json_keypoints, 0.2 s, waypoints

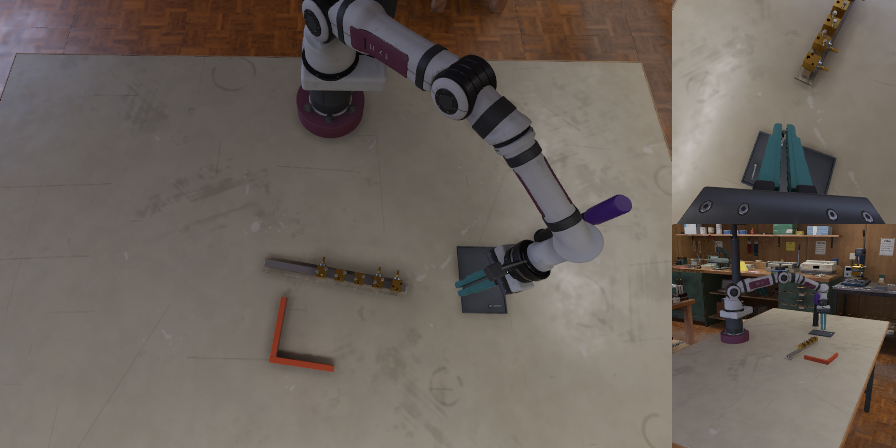R 464 277 61, 16 -38 -91, -97 -23 -8, 6. Camera 559 9 781, -30 1 -95, -1 100 1
{"arm": {"points": [444.7, 323.1, 169.7, 477.0, 279.9, 61.8, 451.8, 274.0, 59.7]}}

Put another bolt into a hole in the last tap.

{"arm": {"points": [431.3, 317.8, 163.0, 470.8, 252.1, 70.2, 451.8, 246.1, 68.4]}}
